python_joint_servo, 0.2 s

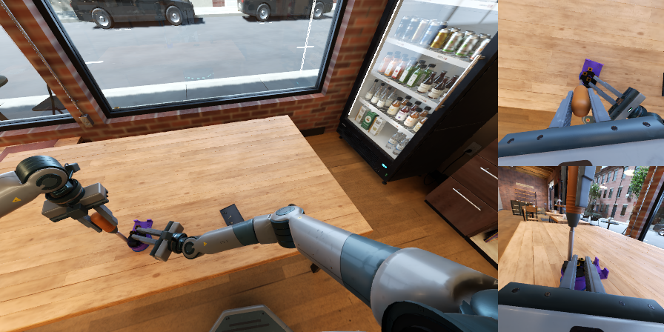R joints 45 -6 -104 69 -66 -23 -60, 489 380 73, 37 91 -18, 93 -38 0, 18. L joints 45 70 -53 119 -106 91 -114, 473 426 198, 1 0 -100, 38 -93 0, 34. Torso joints 812. Base. Camera 134 -7 778, 68 -9 -72, -13 -99 0
right.servo_j([0.778, -0.104, -1.823, 1.204, -1.148, -0.398, -1.053])
right.gripper.move(0.018)
left.servo_j([0.777, 1.228, -0.924, 2.080, -1.848, 1.582, -1.985])
left.gripper.move(0.034)
torso.move(0.812)
base.move(0.000, 0.000, 0.000)

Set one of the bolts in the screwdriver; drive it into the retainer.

left.servo_j([0.773, 1.228, -0.926, 2.080, -1.855, 1.575, -1.985])
left.gripper.move(0.024)
